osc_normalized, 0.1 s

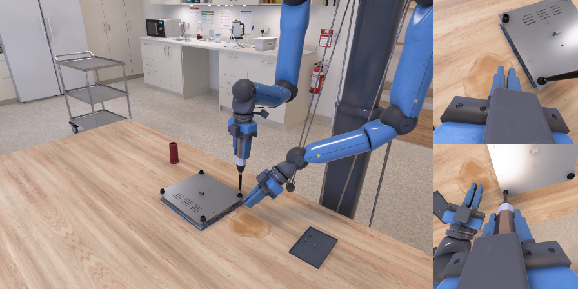R 399 -135 218, 1 0 -100, 0 -100 0, 33. L 436 -50 75, 61 -35 -71, -50 -87 0, 9. Base. Camera 1034 516 694, -56 -70 -44, -78 63 0

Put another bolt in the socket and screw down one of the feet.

[0.000, -0.001, -0.015, 0.000, 0.000, 0.000, 0.51, 0.000, 0.000, 0.000, 0.000, 0.000, 0.000, 0.80, 0.000, 0.000, 0.000]
